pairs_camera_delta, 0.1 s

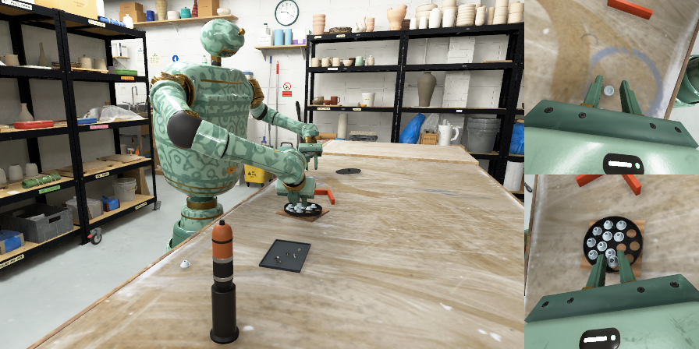R 121 89 1092, 21 54 82, 95 8 -30, 22. L 230 -37 1592, -2 85 -53, -100 -1 2, 32. Base. Camera 385, 0 -97 -23

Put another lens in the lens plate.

R: position x=+0 y=+2 z=+0 rotation rx=-0.2 ry=-0.2 rz=+0.0 grip=-5 | L: position x=+0 y=+0 z=+0 | base forward=+0 left=+0 turn_left=+0.0
